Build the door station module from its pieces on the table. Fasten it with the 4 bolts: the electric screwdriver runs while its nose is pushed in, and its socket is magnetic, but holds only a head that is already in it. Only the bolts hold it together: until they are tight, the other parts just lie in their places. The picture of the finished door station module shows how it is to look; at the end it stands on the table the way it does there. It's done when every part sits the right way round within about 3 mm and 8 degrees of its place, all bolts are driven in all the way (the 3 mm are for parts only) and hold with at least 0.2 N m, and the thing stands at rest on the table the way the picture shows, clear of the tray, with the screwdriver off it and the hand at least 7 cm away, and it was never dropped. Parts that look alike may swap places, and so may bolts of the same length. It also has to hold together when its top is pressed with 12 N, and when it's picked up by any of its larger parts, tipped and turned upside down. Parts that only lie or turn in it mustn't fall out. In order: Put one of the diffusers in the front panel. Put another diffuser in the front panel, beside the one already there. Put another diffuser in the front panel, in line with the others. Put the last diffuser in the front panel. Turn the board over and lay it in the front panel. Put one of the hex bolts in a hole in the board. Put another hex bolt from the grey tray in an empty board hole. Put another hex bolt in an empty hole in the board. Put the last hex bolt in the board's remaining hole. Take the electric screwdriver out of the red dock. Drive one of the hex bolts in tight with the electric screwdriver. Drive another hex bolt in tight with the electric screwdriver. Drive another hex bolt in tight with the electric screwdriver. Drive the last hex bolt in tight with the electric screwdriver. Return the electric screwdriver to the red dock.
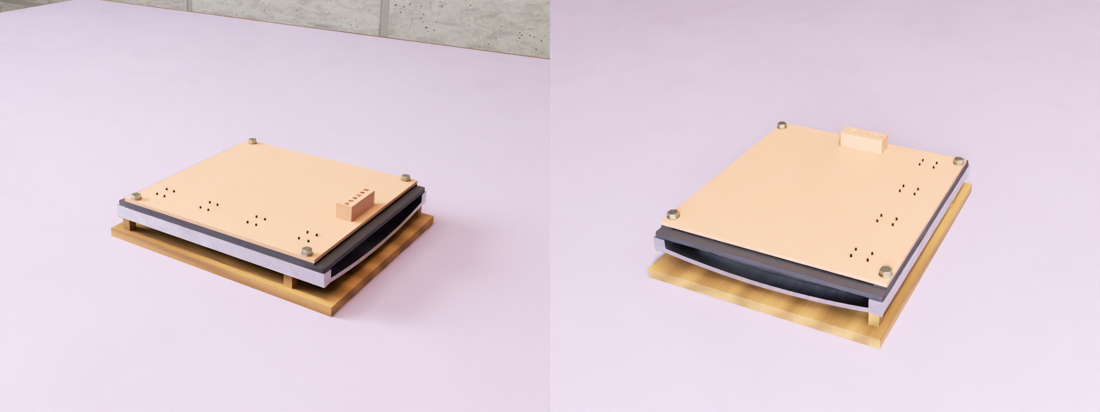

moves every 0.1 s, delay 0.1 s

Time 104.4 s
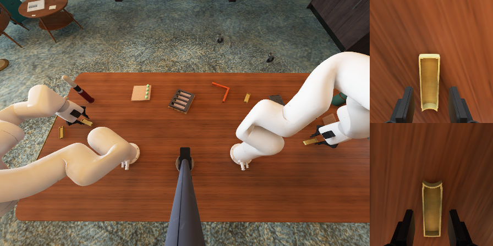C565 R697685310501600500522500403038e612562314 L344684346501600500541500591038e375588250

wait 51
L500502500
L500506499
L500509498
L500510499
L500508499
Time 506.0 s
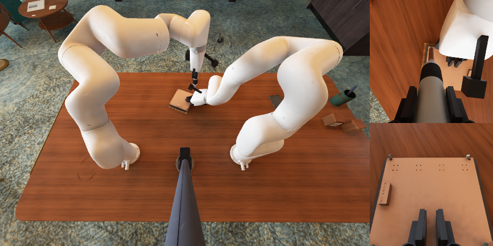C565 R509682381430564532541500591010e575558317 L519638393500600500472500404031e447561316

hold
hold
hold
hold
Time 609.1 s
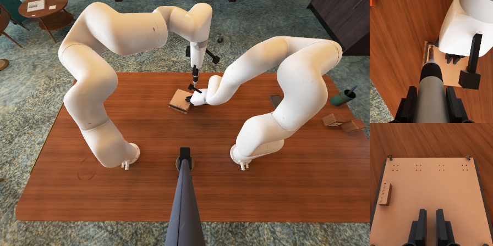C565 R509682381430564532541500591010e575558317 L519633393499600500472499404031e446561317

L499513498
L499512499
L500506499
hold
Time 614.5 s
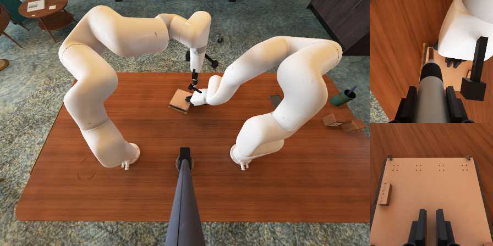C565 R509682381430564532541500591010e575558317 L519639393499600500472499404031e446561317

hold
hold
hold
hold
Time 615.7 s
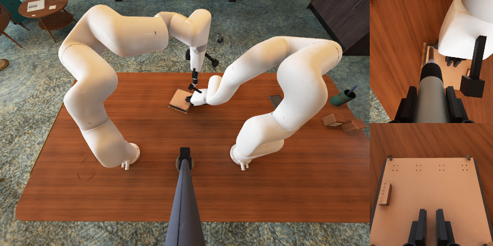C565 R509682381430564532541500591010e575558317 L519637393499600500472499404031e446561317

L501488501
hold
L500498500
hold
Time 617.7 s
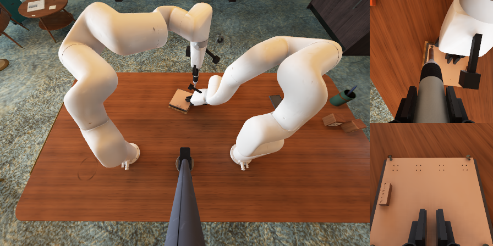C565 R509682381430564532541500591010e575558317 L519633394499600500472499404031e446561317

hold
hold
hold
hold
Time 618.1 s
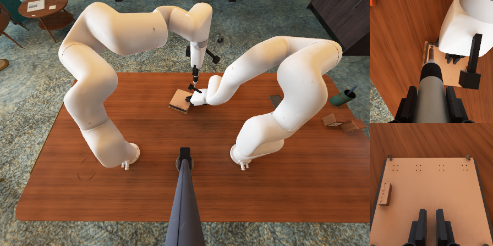C565 R509682381430564532541500591010e575558317 L519633394499600500472499404031e446561317

hold
hold
hold
hold
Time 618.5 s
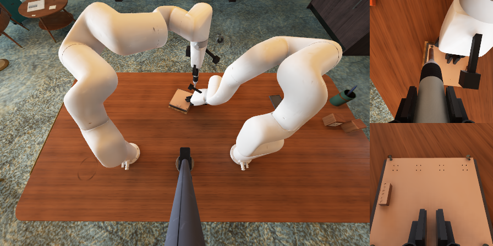C565 R509682381430564532541500591010e575558317 L519633394499600500472499404031e446561317

hold
hold
hold
hold
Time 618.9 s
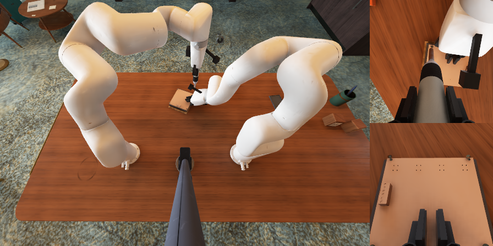C565 R509682381430564532541500591010e575558317 L519633394499600500472499404031e446561317

hold
hold
hold
hold
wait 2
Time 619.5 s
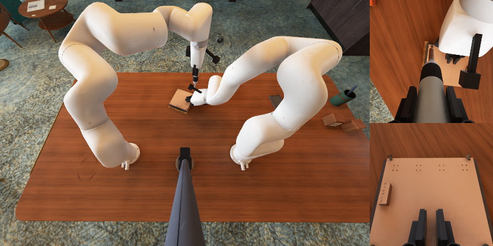C565 R509682381430564532541500591010e575558317 L519633394499600500472499404031e446561317

hold
hold
hold
hold
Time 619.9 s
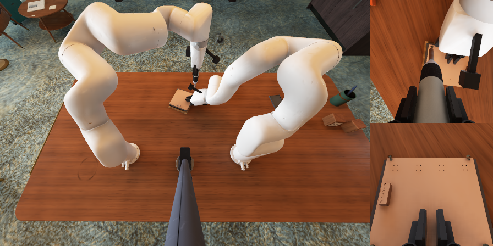C565 R509682381430564532541500591010e575558317 L519633394499600500472499404031e446561317

hold
hold
hold
hold
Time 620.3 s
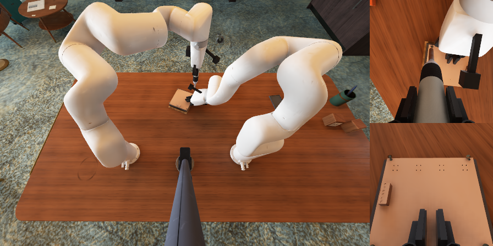C565 R509682381430564532541500591010e575558317 L519633394499600500472499404031e446561317

hold
hold
hold
hold
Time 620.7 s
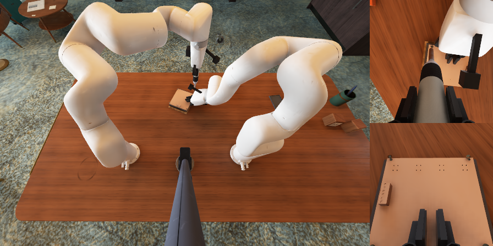C565 R509682381430564532541500591010e575558317 L519633394499600500472499404031e446561317

hold
hold
hold
hold
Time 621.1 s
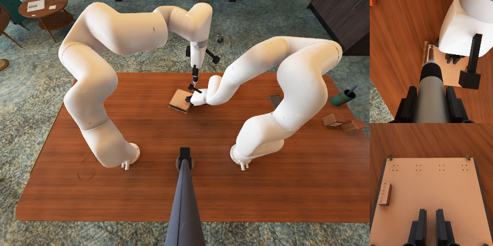C565 R509682381430564532541500591010e575558317 L519633394499600500472499404031e446561317

hold
hold
hold
hold
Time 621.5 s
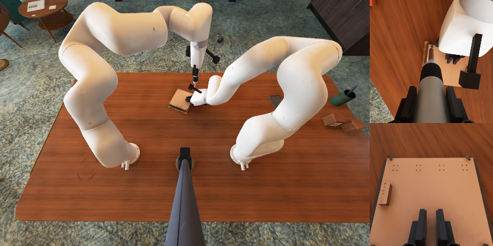C565 R509682381430564532541500591010e575558317 L519633394499600500472499404031e446561317

hold
hold
hold
hold
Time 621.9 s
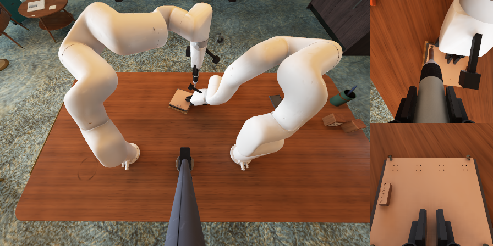C565 R509682381430564532541500591010e575558317 L519633394499600500472499404031e446561317

hold
hold
hold
hold
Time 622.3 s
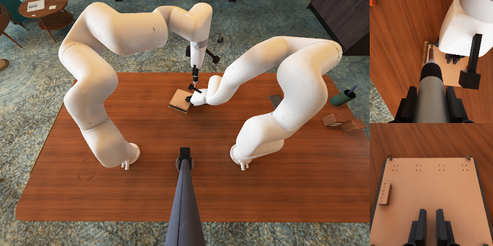C565 R509682381430564532541500591010e575558317 L519633394499600500472499404031e446561317

hold
hold
hold
hold
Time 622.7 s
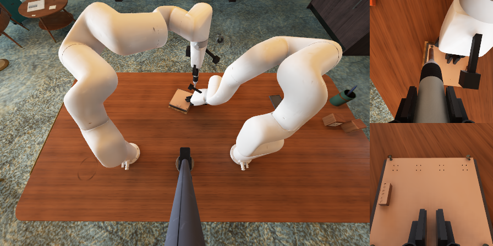C565 R509682381430564532541500591010e575558317 L519633394499600500472499404031e446561317

hold
hold
hold
hold
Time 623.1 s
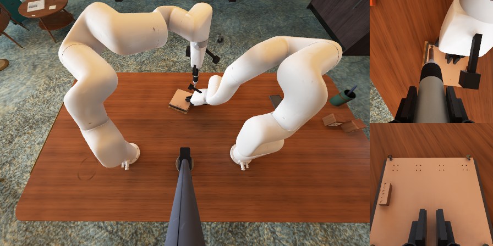C565 R509682381430564532541500591010e575558317 L519633394499600500472499404031e446561317

hold
hold
hold
hold
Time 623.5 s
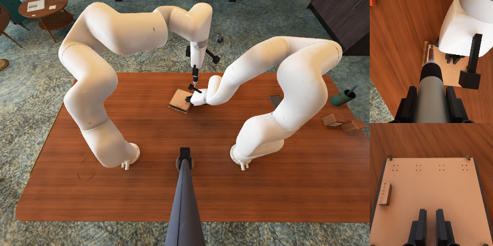C565 R509682381430564532541500591010e575558317 L519633394499600500472499404031e446561317

hold
hold
hold
hold
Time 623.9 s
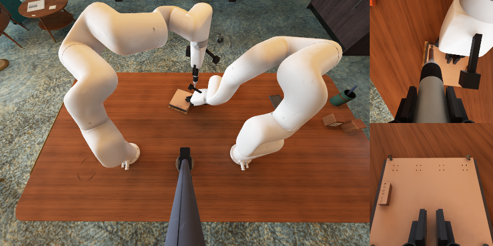C565 R509682381430564532541500591010e575558317 L519633394499600500472499404031e446561317

hold
hold
hold
hold
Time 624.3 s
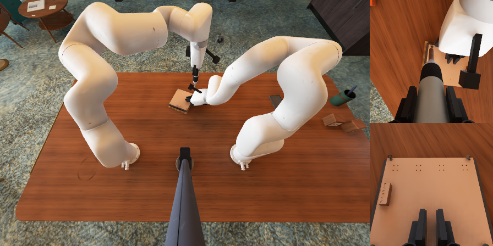C565 R509682381430564532541500591010e575558317 L519633394499600500472499404031e446561317

hold
hold
hold
hold
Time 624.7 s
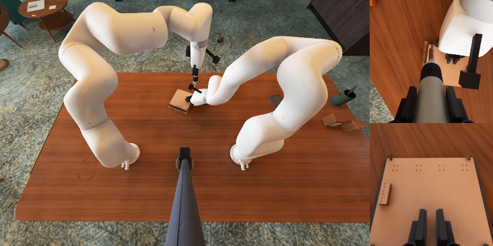C565 R509682381430564532541500591010e575558317 L519633394499600500472499404031e446561317

hold
hold
hold
hold
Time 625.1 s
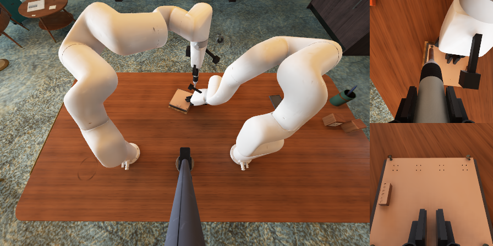C565 R509682381430564532541500591010e575558317 L519633394499600500472499404031e446561317

hold
hold
hold
hold
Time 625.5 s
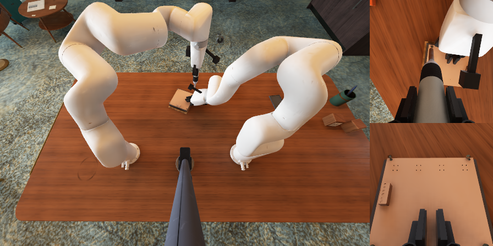C565 R509682381430564532541500591010e575558317 L519633394499600500472499404031e446561317

hold
hold
hold
hold
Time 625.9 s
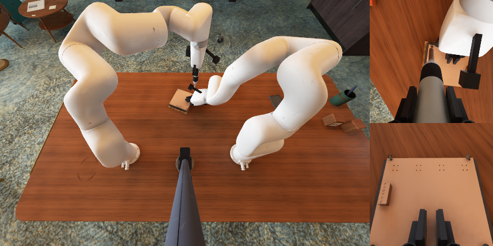C565 R509682381430564532541500591010e575558317 L519633394499600500472499404031e446561317

hold
hold
hold
hold
